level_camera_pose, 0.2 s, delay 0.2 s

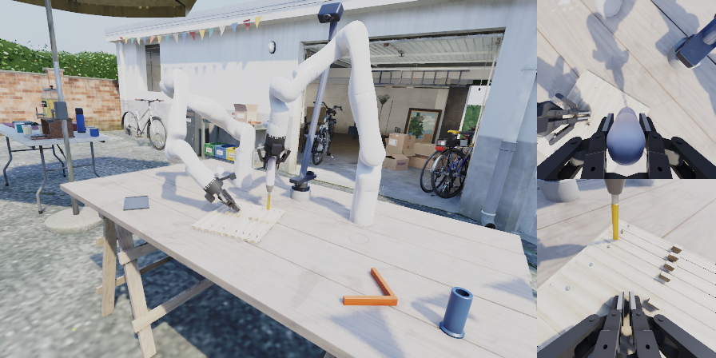R -108 430 1073, 71 70 7, 18 -8 -98, 6. L 26 259 1118, -8 94 34, 98 1 19, 36. Camera 466, 2 27 96, 100 -6 0
R473607518571570507518492402006 L507565530492594534598501519036

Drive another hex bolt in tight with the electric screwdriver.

R473609518571570506518491402008 L507566529492594534598501519000
